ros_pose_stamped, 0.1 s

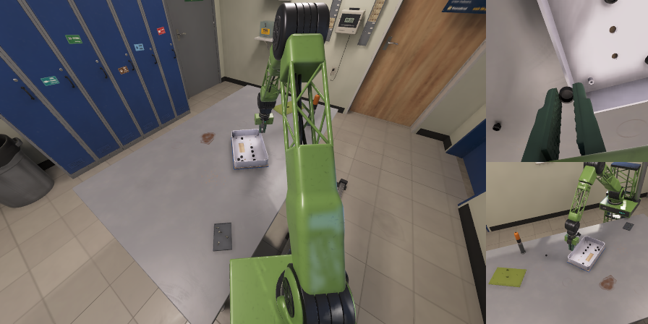R 927 -1 82, 15 0 -99, 0 100 0, 15. Base. Head -4 46. Camera 20 189 745, 69 -5 -72, -7 -100 0
pose: {position: {x: 0.9272, y: -0.0010, z: 0.0817}, orientation: {x: 0.000, y: 0.997, z: -0.002, w: 0.076}}
gripper: {position: 0.0155}
base: {forward: 0.0000, left: 0.0000, turn_left: 0.000}
head: {pan: -0.069, tilt: 0.802}

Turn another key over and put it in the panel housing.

pose: {position: {x: 0.9321, y: 0.0474, z: 0.0756}, orientation: {x: -0.028, y: 0.996, z: 0.004, w: 0.090}}
gripper: {position: 0.0077}
